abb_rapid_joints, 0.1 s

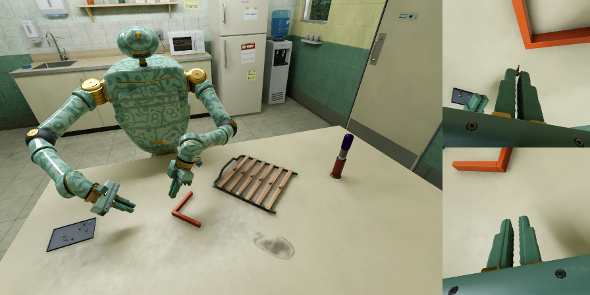R joints 79 40 -84 79 -80 59 -64, 580 -116 72, 7 71 -70, 94 -29 -20, 9. L joints 63 21 -51 88 92 -95 9, 577 43 96, 18 -46 -87, 94 35 0, 5. Torso joints 258. Base. Camera 1193 99 692, -81 19 -55, 25 97 -3
T_ROB_R: MoveAbsJ [78.8,40.1,-83.6,78.8,-80.3,59.0,-63.6], vmax, fine, tool0;
T_ROB_R: g_MoveTo 8.6;
T_ROB_L: MoveAbsJ [63.4,21.4,-51.3,88.1,91.6,-95.2,8.6], vmax, fine, tool0;
T_ROB_L: g_MoveTo 4.7;
Set_torso [258.0];
Set_base [0.0,0.0,0.0];

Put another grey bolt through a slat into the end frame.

T_ROB_R: MoveAbsJ [85.8,44.7,-91.8,85.6,-90.1,56.5,-35.6], vmax, fine, tool0;
T_ROB_R: g_MoveTo 9.3;
T_ROB_L: MoveAbsJ [61.4,26.9,-49.7,91.9,87.9,-93.3,16.6], vmax, fine, tool0;
T_ROB_L: g_MoveTo 4.9;
Set_base [0.0,-0.2,0.0];
